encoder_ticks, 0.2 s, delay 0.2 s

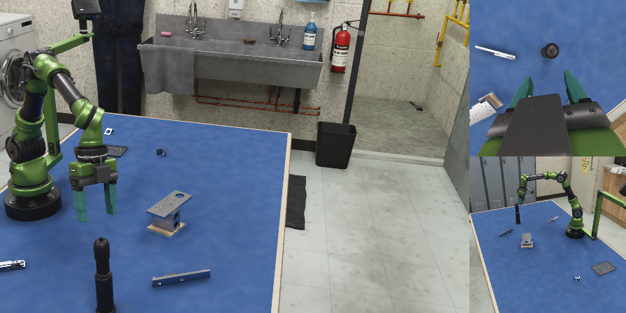R joints 28 22 -16 83 -20 73 -26, 367 -338 240, 12 -24 -96, -60 -79 13, 64. Camera 770 -1210 832, -10 90 -42, 99 14 6
2362,2293,1861,2989,1820,2877,1749,64

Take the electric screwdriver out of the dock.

2421,2318,1866,2990,1947,2774,1784,64
